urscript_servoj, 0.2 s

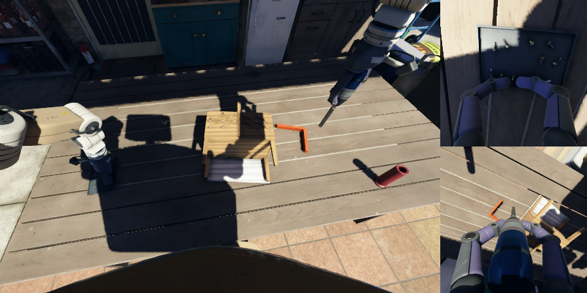R joints 123 22 -131 69 -76 37 10, 477 -319 345, -1 -1 -100, -50 87 0, 23, tips 0 -21 145, 0 18 145. L joints 73 27 -125 46 -55 11 -42, 412 435 7, -9 15 -98, 94 35 -3, 8, tips 0 12 130, 0 -12 131. Torso joints 576. Base. Head 0 55. Camera 91 0 674, 57 0 -82, 0 -100 0
servoj([2.1406, 0.3828, -2.2874, 1.2024, -1.3315, 0.6493, 0.1817]) # right
rq_move(209) # right
set_thumb([0.000, -0.021, 0.145]) # right
set_index([0.000, 0.018, 0.145]) # right
servoj([1.2719, 0.4776, -2.1868, 0.8047, -0.9647, 0.1834, -0.7252]) # left
rq_move(240) # left
set_thumb([0.000, 0.012, 0.130]) # left
set_index([0.000, -0.012, 0.131]) # left
set_torso([0.576])
set_base([0.000, 0.000, 0.0000])
set_head([0.0004, 0.9591])

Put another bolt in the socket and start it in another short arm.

servoj([2.1423, 0.3818, -2.2879, 1.2017, -1.3333, 0.6510, 0.1806]) # right
rq_move(240) # right
set_thumb([0.000, 0.000, 0.136]) # right
set_index([0.000, -0.011, 0.130]) # right
servoj([1.2639, 0.4670, -2.1920, 0.7803, -0.9592, 0.1954, -0.7319]) # left
rq_move(239) # left
set_thumb([0.000, 0.011, 0.130]) # left
set_index([0.000, -0.011, 0.131]) # left
set_base([0.000, 0.000, -0.0004])
